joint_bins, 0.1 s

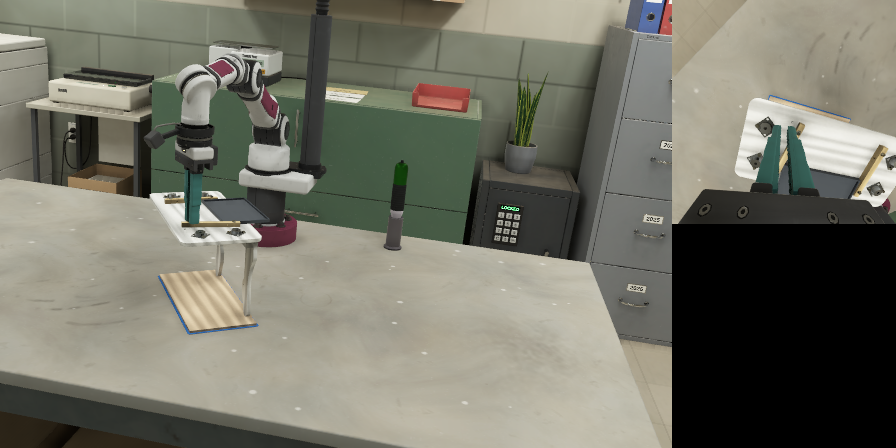R joints 0 53 40 -33 106 -170, 537 2 221, -1 -1 -100, -69 -72 1, 8. Camera 1778 473 669, -94 -15 -32, -19 98 9

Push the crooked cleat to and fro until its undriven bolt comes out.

128 130 124 127 131 142 29
